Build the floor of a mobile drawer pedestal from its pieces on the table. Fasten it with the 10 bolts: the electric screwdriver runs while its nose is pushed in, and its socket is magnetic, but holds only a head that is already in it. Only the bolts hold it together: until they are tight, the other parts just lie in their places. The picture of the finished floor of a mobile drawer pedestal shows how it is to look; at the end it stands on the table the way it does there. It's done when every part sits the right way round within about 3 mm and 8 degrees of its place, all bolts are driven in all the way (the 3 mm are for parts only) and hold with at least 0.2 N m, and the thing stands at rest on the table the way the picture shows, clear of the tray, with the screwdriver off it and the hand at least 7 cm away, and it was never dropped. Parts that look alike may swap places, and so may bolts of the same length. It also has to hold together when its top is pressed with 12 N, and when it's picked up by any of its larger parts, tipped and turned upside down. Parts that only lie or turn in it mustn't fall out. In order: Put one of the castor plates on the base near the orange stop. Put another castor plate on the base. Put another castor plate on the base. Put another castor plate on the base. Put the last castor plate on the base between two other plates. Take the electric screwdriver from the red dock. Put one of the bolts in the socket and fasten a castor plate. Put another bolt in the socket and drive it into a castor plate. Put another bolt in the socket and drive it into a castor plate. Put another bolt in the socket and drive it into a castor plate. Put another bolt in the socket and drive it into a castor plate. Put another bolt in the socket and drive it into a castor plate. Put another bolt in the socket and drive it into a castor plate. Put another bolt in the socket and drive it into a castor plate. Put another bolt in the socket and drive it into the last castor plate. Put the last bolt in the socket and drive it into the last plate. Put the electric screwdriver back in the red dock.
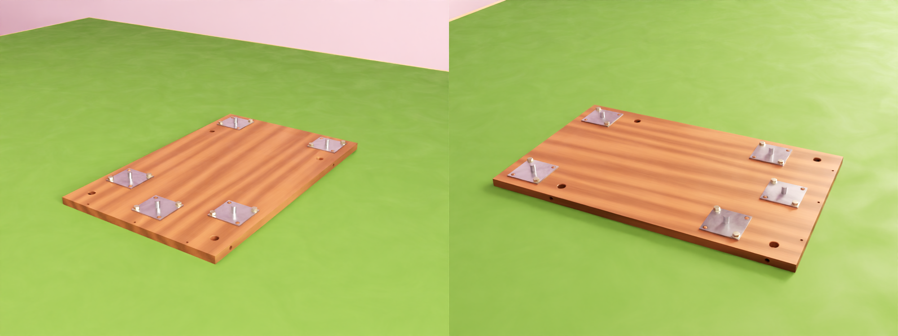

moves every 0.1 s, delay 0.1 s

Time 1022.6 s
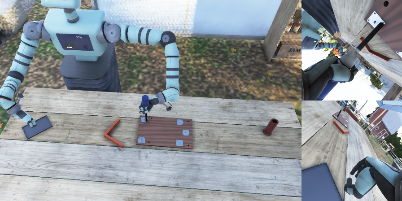C551 R337765425504600499583496444004t514527590i515551592m505536562e296747497 L484748429452506412587488452000t530445586i516470560m505472560e521688508

L499500501
L499501501i502493484
L499502501
L499503501
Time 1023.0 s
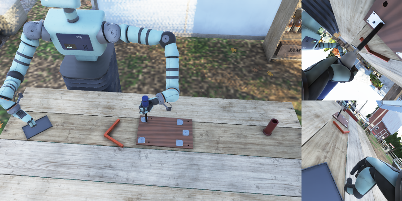C551 R337765425504600499583496444004t514527590i515551592m505536562e296747497 L484748429452506413587488452000t530445586i516470560m505472560e521689508

hold
L500502502
hold
hold
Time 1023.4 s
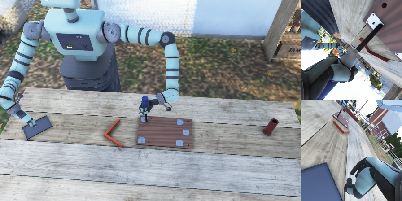C551 R337765425504600499583496444004t514527590i515551592m505536562e296747497 L484749429452507413587488451000t531445586i517470560m505472560e520689507

Lm500491488
hold
hold
hold
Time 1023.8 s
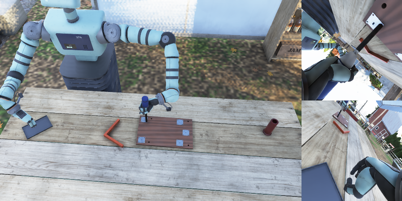C551 R337765425504600499583496444004t514527590i515551592m505536562e296747497 L484749429452507413587488451000t531445586i517470560m505472560e520689507

hold
L500501502
L500502502
hold
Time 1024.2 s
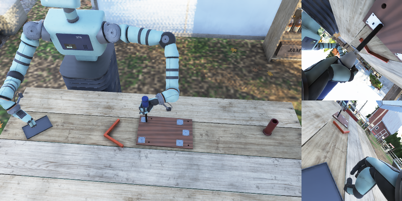C551 R337765425504600499583496444004t514527590i515551592m505536562e296747497 L484749429452507413587488451000t531445586i517470560m505472560e521689507

L499501501
Li501493483
hold
L500502502
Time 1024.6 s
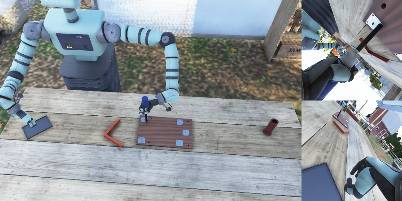C551 R337765425504600499583496444004t514527590i515551592m505536562e296747497 L484750429452507413587488451000t531445586i516470560m505472560e520689507

hold
hold
hold
hold
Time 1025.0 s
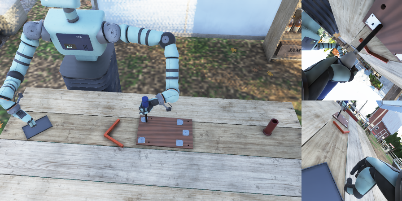C551 R337765425504600499583496444004t514527590i515551592m505536562e296747497 L484750429452507413587488451000t531445586i516470560m505472560e520690507

hold
hold
hold
hold
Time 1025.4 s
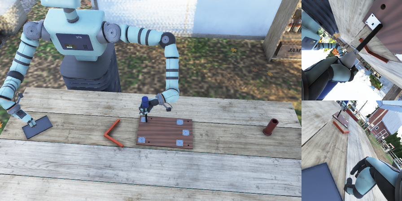C551 R337765425504600499583496444004t514527590i515551592m505536562e296747497 L484750429452507413587488451000t531445586i516470560m505472560e520690507

hold
hold
hold
hold
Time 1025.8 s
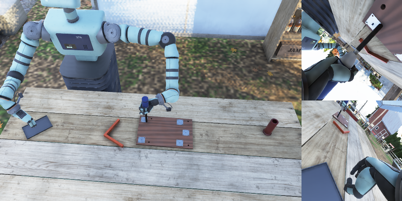C551 R337765425504600499583496444004t514527590i515551592m505536562e296747497 L484750429452507413587488452000t531445586i516470560m505472560e520690507

hold
hold
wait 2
L498501500501500500500
L494501496505500497500
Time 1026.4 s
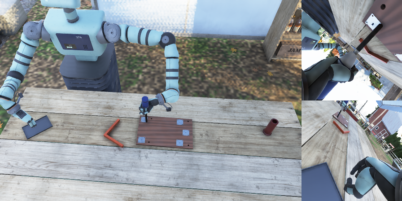C551 R337765425504600499583496444004t514527590i515551592m505536562e296747497 L484750429452507413587488451000t531445586i516470560m505472560e520690507

L491503491509500494500
L489505488512500492500
L489507486514500491500
L489508486515500490500
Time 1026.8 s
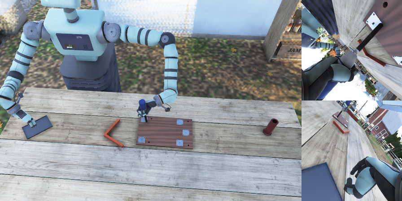C551 R337765425504600499583496444004t514527590i515551592m505536562e296747497 L481752425453522415585486449000t531445586i516470560m505472560e520688505

L490508488513499490500
L493505492510499493500
L497499497
L501492504498499501500
